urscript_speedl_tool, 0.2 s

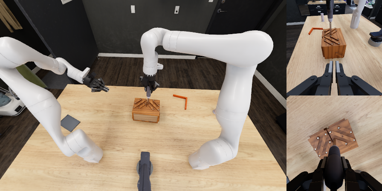R 35 512 474, -1 100 -1, 84 0 -55, 29. L -267 562 526, 86 47 -20, -23 0 -97, 5. Camera 1581, 0 77 64, 100 0 0

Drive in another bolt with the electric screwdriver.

speedl(in_tool([0.000, 0.000, 0.000, 0.00, 0.00, 0.00]), a=5) # right
rq_move(197) # right
speedl(in_tool([0.000, 0.000, 0.000, 0.00, 0.00, 0.00]), a=5) # left
rq_move(233) # left
